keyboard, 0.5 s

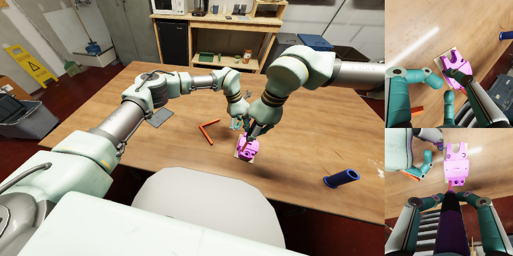R 218 380 284, -1 100 0, 55 1 -84, 26, tips 0 -18 146, 20 12 147, -19 12 146. L 242 465 389, 46 86 -24, 83 -51 -24, 10, tips 0 0 147, 17 -10 108, -17 -9 108. Base. Camera 558, 0 78 63, 100 0 0

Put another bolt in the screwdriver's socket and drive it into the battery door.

R> a1 f2 s1 x15 middle 0 1 0
